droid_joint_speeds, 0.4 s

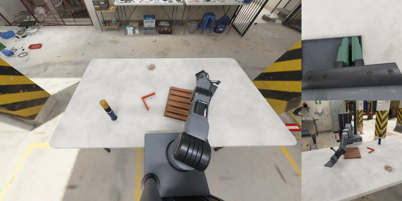R joints 26 88 27 -48 80 -65, 549 -390 25, -44 -61 -66, -81 58 0, 6. Torso joints 478. Base. Camera 10 164 733, 55 -2 -83, -3 -100 0

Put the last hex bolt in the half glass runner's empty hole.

[0.00, -0.12, 0.14, 0.00, -0.01, 0.02, 1.00, 0.000, 0.000, 0.000, 0.000]
